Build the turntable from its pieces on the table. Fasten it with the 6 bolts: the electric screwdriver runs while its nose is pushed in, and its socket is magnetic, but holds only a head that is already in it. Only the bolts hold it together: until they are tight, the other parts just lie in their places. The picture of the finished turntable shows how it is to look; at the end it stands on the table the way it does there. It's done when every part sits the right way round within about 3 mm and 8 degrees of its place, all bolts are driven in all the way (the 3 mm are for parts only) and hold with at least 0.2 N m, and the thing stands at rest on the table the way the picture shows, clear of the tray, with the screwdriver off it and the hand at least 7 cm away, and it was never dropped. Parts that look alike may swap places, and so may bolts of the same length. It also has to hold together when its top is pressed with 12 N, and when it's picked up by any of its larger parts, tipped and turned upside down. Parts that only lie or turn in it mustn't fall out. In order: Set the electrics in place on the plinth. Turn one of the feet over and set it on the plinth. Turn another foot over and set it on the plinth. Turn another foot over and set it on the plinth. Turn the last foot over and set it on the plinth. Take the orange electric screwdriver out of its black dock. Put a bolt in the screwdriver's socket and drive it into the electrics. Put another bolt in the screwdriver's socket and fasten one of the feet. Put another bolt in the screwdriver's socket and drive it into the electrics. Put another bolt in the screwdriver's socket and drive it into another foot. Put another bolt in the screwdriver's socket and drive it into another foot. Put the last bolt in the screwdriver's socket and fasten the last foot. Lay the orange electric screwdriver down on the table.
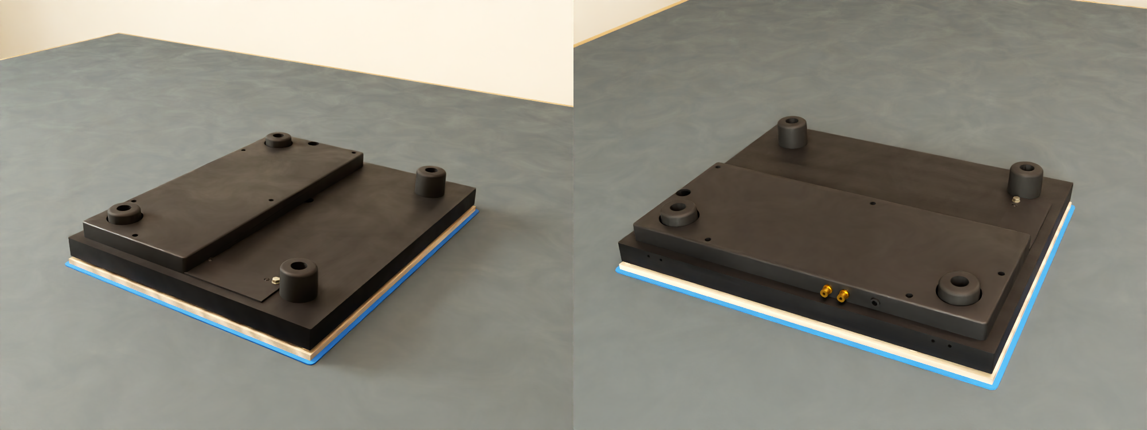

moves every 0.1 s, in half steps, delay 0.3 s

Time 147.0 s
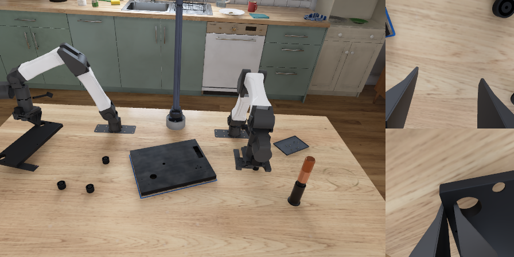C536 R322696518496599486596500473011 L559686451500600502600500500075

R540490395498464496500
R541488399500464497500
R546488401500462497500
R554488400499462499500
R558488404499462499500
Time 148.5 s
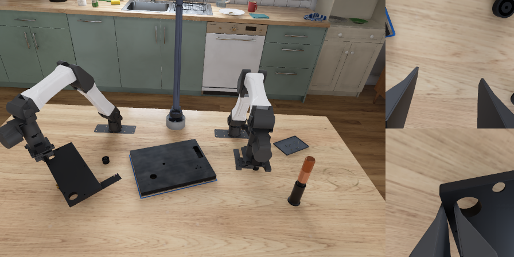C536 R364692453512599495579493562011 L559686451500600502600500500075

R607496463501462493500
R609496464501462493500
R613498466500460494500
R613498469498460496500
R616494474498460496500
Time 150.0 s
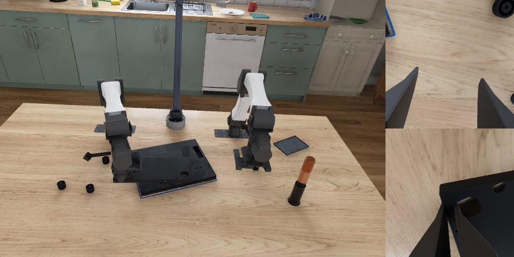C536 R445692431515599502494498600011 L559686451500600502600500500075

R564502516498480496500
R549506515498486496500
R533506509498490496500
R517508505
R510506504500498497500
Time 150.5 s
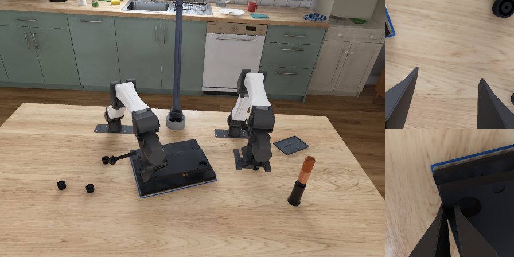C536 R465692434517599501472504596011 L559686451500600502600500500075

R507506504
R507504504
hold
R506492503498500496500
hold
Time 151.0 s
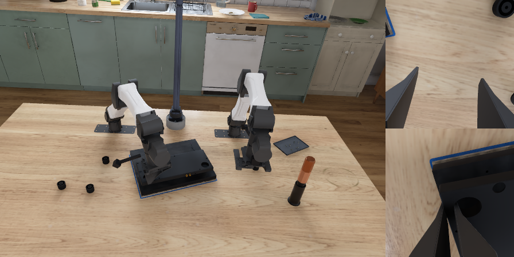C536 R468696435517599501470504595011 L559686451500600502600500500075

hold
hold
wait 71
R506492503
R507500504
R510506504
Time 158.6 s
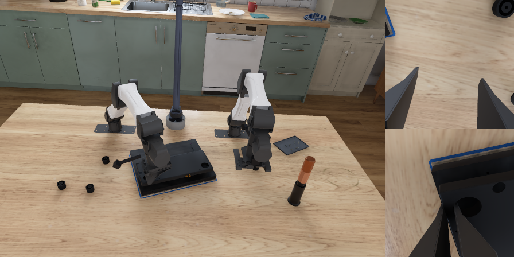C536 R467696435517599501470505595011 L559686451500600502600500500075

R510506504
R509500502500500494500
R507500504
R509498505
R506496503
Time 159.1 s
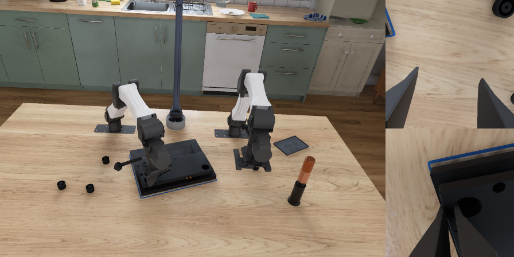C536 R468699435517599500470505595011 L559686451500600502600500500075

R507494501
hold
R506490503
hold
hold
hold
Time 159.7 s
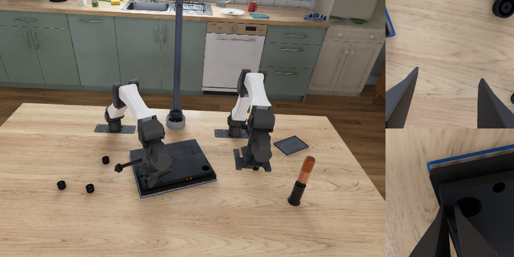C536 R468701435518598501469505595011 L559686451500600502600500500075

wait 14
R504492501498502496500
R501494499
R504496501
R504494501
R499498499499500499500
R497502497497500503500
R497498497
R494498495
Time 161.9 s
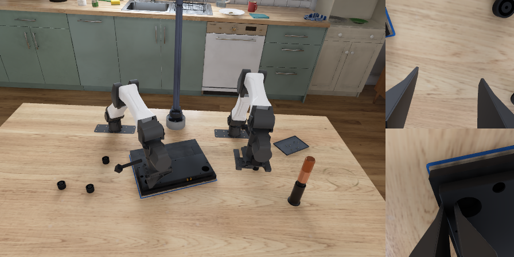C536 R468701435518598500470505595011 L559686451500600502600500500075

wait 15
R496500496499500501515
R497498497
hold
R496498499500502500500
R497498497
hold
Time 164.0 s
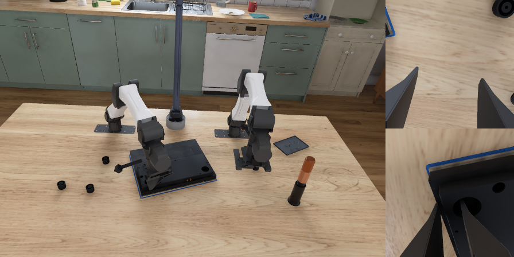C536 R468702435517598500471505595026 L559686451500600502600500500075

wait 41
L503500503497498500495
L512502508493496499500
L521504519489492498495
L531506528480488498500
L537510540473484497495
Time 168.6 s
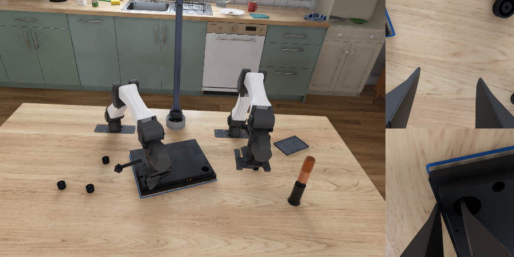C536 R468702435517598500471505595026 L560686452500600501600500501070

L542518549466482496500
L545526558462480494495
L543528559462478494500
L538526554464480494497
L532526545470484494500
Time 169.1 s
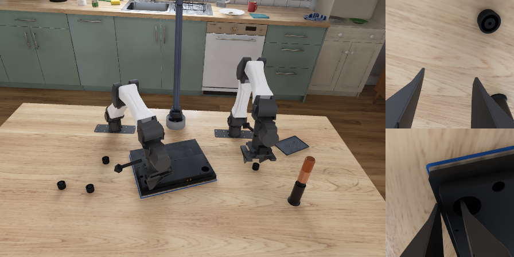C536 R468702435517598500471505595026 L568689461504598479599499513056

L524526536477488495500
L515526522486492498500
L509524514491494498500
L505522507
L502518504500500500500
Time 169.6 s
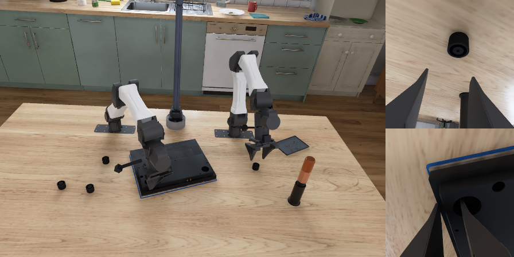C536 R468702435517598500471505595026 L576695472512589456596500527053

L501514501
L501510501
hold
hold
hold
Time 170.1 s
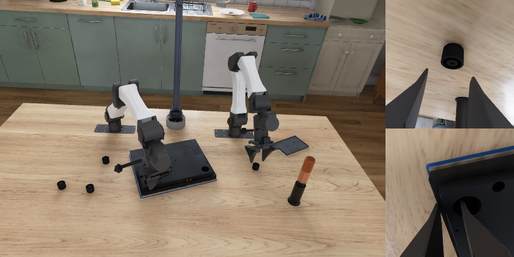C536 R468702435517598500471505595026 L577700473513588454596500528053

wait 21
L500508500
L501518499501498499500
L503524500
L503524500
L501520499
L499516499
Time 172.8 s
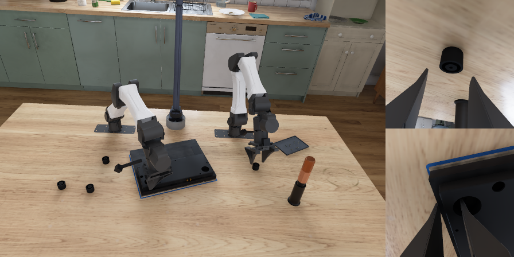C536 R468702435517598500471505595026 L577702473514588455596499529053

L500514500
L501512501
L499510501
hold
hold
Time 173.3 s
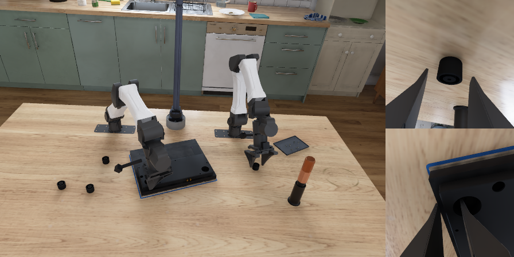C536 R468702435517598500471505595026 L577706472514588454596499529053

L500502500500500500473
hold
hold
L501504501500500500494
hold
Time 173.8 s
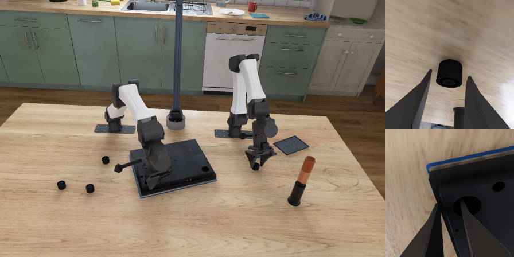C536 R468702435517598500471505595026 L577707472514588454596499529033

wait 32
R497496500500500500504 L499500501
R499482501 L500482500
R501466501501502499504 L499462499500498503500
R508454494501510487500 L478454485502494513500
R524456495502518474504 L456460473504490528500
R534470496506526464500 L438474461509486541500
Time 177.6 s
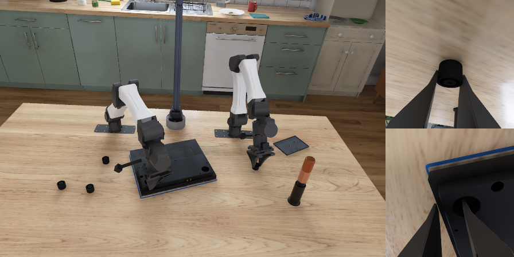C536 R468701435517598501470504595030 L577706473514588455596499529029

R541476497509532454505 L420482454513482550500
R548470495512536446500 L406482446519476559500
R553460492515536440504 L400478443522474561500
R555452488516536438500 L403472440525474558500
R549448485520534437504 L404466439525476558500
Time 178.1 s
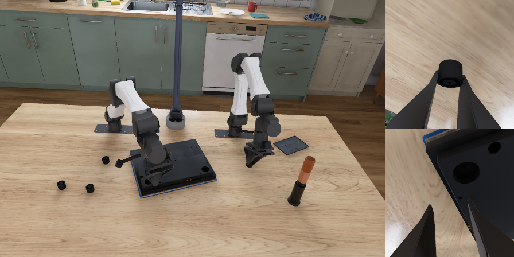C536 R474693434539592500488505599043 L566698466495592460590522539029

R543442483523530437500 L405462437526476560500
R537436480526526437504 L407460439528478558500
R526430478527520441500 L408458437531480555500
R513426477527516444500 L414456434532480557500
R505424477525512449500 L418452430535482557500
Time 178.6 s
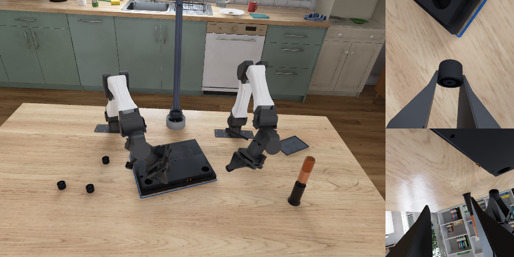C536 R487682431580560494517487598051 L542690451455585473558551563029

R499432486524508457500 L426448429533484555500
R508450494520502469500 L434446433532488551500
R521472501515498481504 L442450441532492545500
R527486498507500490500 L451456450528496540500
R530498495503500494497 L460464461525498534500
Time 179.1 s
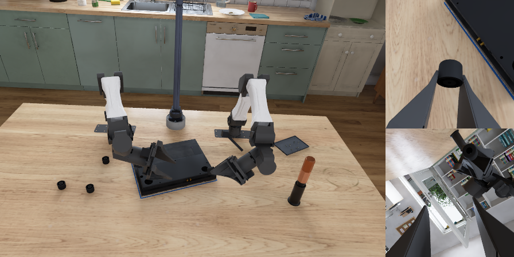C536 R490666425598520491517456588055 L521679433422561483520550584029

R528506496501500499500 L466474474519500523500
R524508498 L471482484513500515500
R520506499 L474486493506500508500
R514502499 L479488499
L482494502
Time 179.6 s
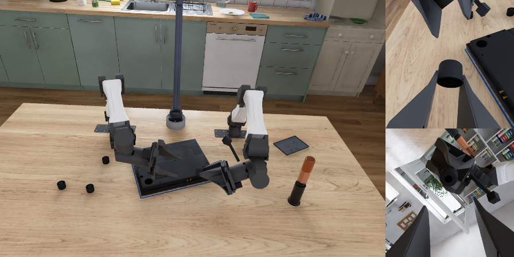C536 R496662424599511492513449585056 L510669422408537490503533594029

R504500498 L486494503
hold
hold
hold
hold
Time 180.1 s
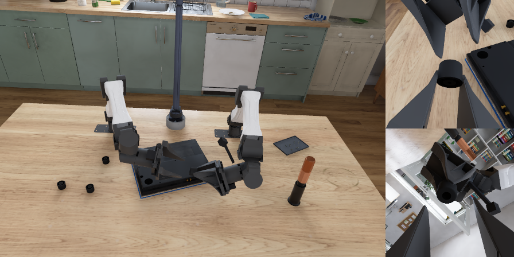C536 R499662425599512492513449585056 L505667421406534491502530595029

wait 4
R507504498
R515508495500496500500
R522510493500494500500
R524510495503494500500
R521508498
R518504498
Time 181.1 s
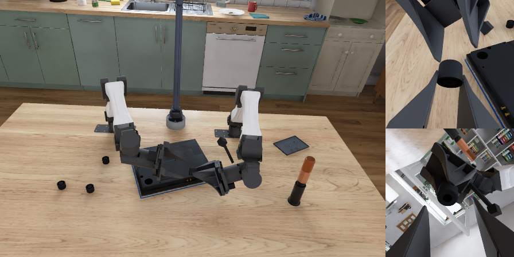C536 R501663424599512494511449585056 L505667421406534491502530595029

R515502498
R513504498500500500500
R510504498
R506504500
hold
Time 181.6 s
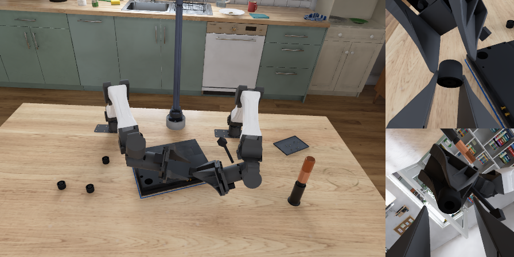C536 R505664424599511496510449585056 L505667421406534491502530595029

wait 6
R504506501
R504506501501500501485
hold
R501506501
hold
R504506501500500500484
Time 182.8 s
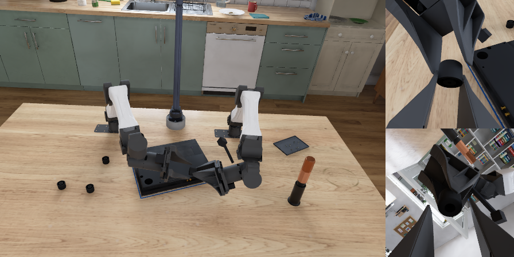C536 R506664424599512496510449585041 L505667421406534491502530595029

hold
hold
hold
R501504501500500500495
hold
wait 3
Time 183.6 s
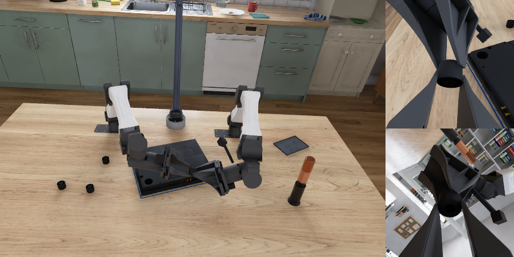C536 R506664424599511496510449585028 L505668421406534491502530595029

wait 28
L497490503497500500522
L499492501
L500496500
R490502499501502501500 L510500501500500500500
R473496497503504503500 L528504499
R476496497509508505500 L543510504494502495500
R486500492515516511500 L546514512487502485500
R491508489523524519500 L542524534479508473500
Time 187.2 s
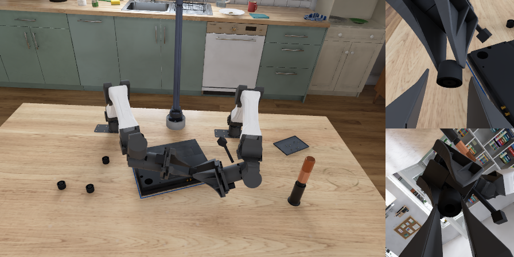C536 R505664423599512495510448585028 L506668421406534491501530595051

R484514482528532526500 L539534549473514461500
R478524485532536533500 L542538566468524455500
R474534490537538537500 L550534579468530452500
R469534496538538541500 L560530583470536450500
R465532500538540541500 L570530584471542449500
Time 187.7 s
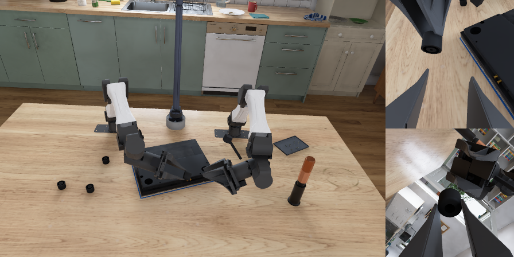C536 R501668421595527483530438572028 L516673427413548490513541590051

R459536506537542542500 L577526576475544450500
R454546512537542545500 L584522572478544450500
R450548519536542547500 L589516566478546450500
R447544525536542547500 L592510560480548451500
R446532529536540544500 L590504553483546454500
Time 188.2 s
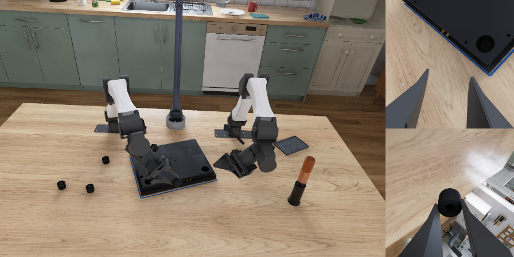C536 R492676420570564469571438534028 L531681446439579498558546567051

R445522531533538541500 L584500548487542458500
R445518536530534538500 L575496542490540464500
R446516540528528537500 L567492537492536468500
R455516540524520530500 L558490529495530473500
R463516540519512523500 L549492524496524478500
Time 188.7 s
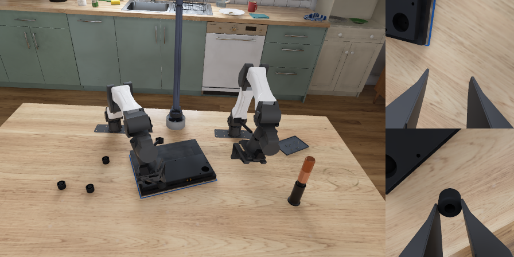C536 R479685426529592475594467489028 L552684461476597501592523531051

R467520548522506518500 L537494515496518483500
R471516555525502515500 L527494512497514486500
R477510552522500512500 L519494506
R476506546
R480504542514500508500 L503500503499502499500
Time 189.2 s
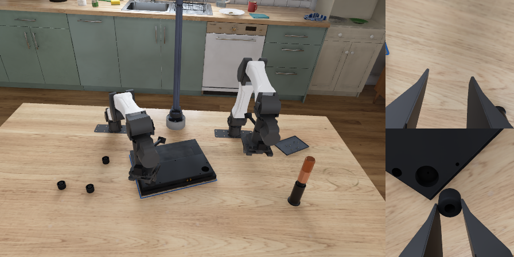C536 R470690432506599485595490471028 L566682467498600500600502506051

R486504527 L501500501
hold
hold
hold
R499496504
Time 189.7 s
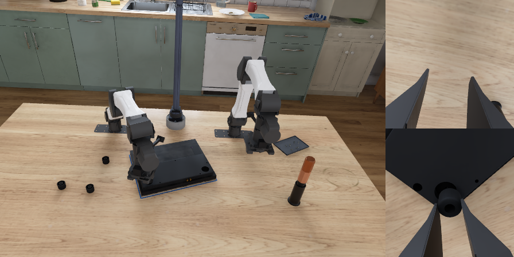C536 R467693438501600494595497470028 L568682468502600499600499502051

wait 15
R497498503
R497502503
R502506504
R500506503
R497504500
R500502500
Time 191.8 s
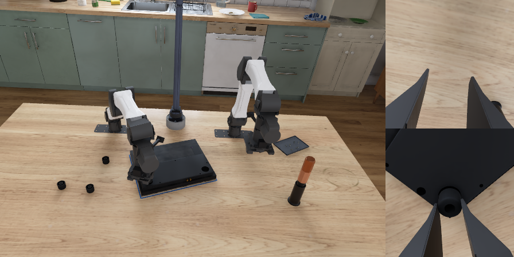C536 R467694439500600496596498471028 L568682468501600499600499502051

hold
R500502500
hold
hold
hold
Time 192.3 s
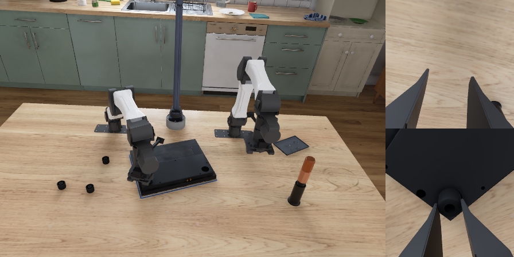C536 R467695439501600495596498471028 L568682468501600499600499502051

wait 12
R500504500
R500506500501500501500
R499508499
hold
R501504499
R501502499499500501500
R504502498497500500500
hold
hold
